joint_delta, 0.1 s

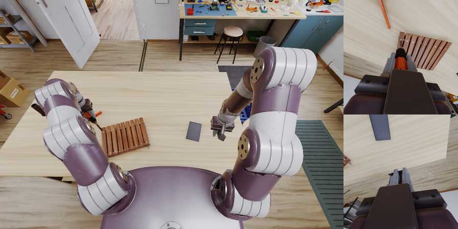R joints 7 24 16 126 1 14 -2, 351 -220 1054, -1 1 -100, -11 -99 -1, 12. L joints 37 55 23 53 0 48 -18, 474 502 1000, -1 -1 -100, 34 -94 0, 31. Torso joints 867. Base. Camera 14 4 1731, 55 1 -83, 2 -100 0

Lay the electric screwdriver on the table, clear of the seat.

R500501501500501496499500 L498496502504496497505469 B500500500
